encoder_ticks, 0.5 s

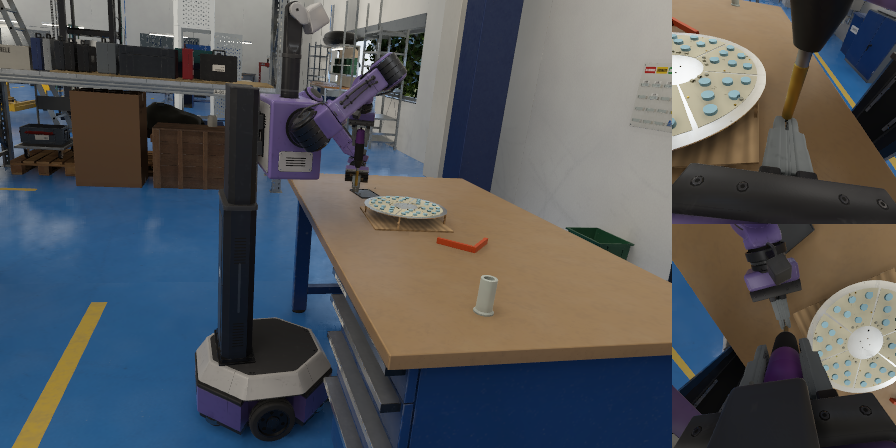R joints 131 5 76 101 -32 -78 42, 360 118 262, 8 17 -98, 92 -39 1, 36. L joints 113 56 31 111 15 -62 72, 363 126 81, -31 -86 -40, -94 34 0, 2. Torso joints 686. Base. Camera -311 -1701 523, 30 91 -29, 95 -29 8
3543,2109,2917,3196,1681,1163,2522,36,3329,2683,2405,3316,2214,1345,2866,2,686,0,0,2048

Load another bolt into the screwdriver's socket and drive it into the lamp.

3546,2108,2917,3195,1683,1159,2523,0,3330,2688,2401,3311,2214,1336,2866,17,686,0,0,2048
